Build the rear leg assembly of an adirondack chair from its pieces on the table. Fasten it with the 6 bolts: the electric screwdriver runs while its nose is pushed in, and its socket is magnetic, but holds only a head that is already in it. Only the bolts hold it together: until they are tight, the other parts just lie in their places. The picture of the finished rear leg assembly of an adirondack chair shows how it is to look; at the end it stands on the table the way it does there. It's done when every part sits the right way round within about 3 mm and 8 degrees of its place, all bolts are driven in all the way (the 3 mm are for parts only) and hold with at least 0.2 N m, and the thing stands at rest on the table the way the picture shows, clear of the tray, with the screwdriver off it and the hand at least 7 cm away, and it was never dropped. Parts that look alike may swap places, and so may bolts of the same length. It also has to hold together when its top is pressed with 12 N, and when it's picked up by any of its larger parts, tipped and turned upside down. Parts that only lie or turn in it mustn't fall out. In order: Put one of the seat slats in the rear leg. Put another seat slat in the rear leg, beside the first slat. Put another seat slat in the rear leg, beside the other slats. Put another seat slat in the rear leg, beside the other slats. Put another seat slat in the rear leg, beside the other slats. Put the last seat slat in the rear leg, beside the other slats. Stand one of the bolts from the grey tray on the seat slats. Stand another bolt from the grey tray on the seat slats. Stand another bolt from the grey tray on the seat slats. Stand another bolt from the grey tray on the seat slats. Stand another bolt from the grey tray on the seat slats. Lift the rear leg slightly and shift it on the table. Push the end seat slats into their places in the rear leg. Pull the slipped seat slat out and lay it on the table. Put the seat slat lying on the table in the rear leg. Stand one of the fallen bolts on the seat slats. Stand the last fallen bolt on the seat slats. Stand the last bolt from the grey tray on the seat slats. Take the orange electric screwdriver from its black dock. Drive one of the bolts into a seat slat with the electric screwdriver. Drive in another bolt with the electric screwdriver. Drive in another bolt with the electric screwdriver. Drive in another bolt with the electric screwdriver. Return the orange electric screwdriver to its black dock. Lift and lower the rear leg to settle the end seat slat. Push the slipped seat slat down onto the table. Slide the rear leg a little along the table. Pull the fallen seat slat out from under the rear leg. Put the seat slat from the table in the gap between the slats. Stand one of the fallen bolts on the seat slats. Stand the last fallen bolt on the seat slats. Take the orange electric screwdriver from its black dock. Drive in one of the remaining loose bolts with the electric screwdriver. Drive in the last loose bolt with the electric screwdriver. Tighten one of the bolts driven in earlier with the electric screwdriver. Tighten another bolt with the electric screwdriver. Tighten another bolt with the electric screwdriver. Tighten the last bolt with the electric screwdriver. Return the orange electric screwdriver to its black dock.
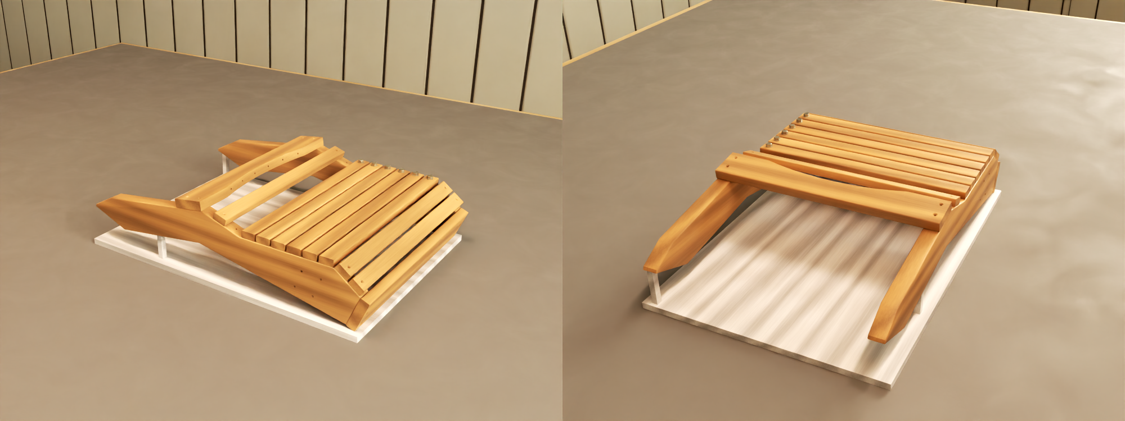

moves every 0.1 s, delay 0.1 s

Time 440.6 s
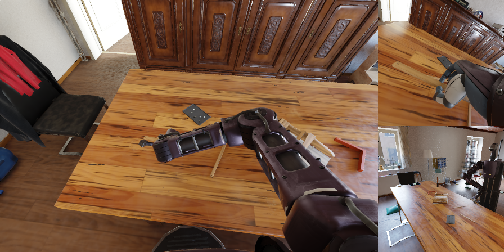C554 R480649338479597516533492594004t514526590i515548592m505537553r492536547l482536543e545583309 E496553

hold
B500499500
Rt501507497 B499495501
B499490503
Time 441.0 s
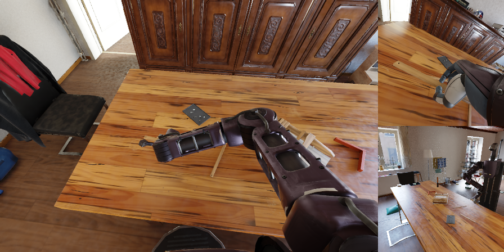C554 R480649338479597516533492594004t514526590i515548592m505537553r492536547l482536543e545583309 E496553

B498484504
B497478505
B496472507
B496467508
